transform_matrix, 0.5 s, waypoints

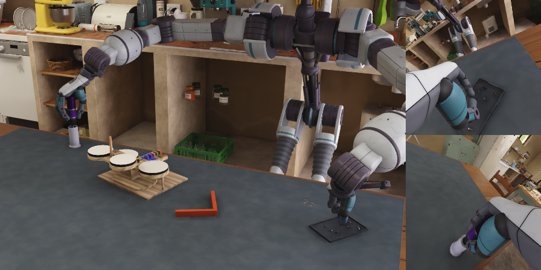R 580 -830 900, 3 -1 -100, 72 -70 2, 25, tips 22 36 153, 33 80 154, 8 82 154. L 731 305 789, -4 2 -100, 91 41 -3, 0, tips 24 -45 133, 27 -72 135, 9 -54 93. Base. Camera 2017 472 1547, -84 -41 -37, -44 90 0
right matrix: 0.697 0.717 0.027 0.580 0.717 -0.697 -0.008 -0.830 0.013 0.025 -1.000 0.900; gripper: 0.025; thumb: 0.022 0.036 0.153; index: 0.033 0.080 0.154; middle: 0.008 0.082 0.154
left matrix: -0.408 0.912 -0.040 0.731 0.912 0.409 0.022 0.305 0.036 -0.028 -0.999 0.789; gripper: 0.000; thumb: 0.024 -0.045 0.133; index: 0.027 -0.072 0.135; middle: 0.009 -0.054 0.093
base: 0.000 0.000 0.000

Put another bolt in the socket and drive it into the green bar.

right matrix: 0.693 0.720 0.028 0.581 0.720 -0.693 -0.007 -0.828 0.014 0.025 -1.000 0.966; gripper: 0.010; thumb: 0.024 0.063 0.143; index: 0.031 0.067 0.150; middle: 0.008 0.067 0.149
left middle: 0.009 -0.055 0.092
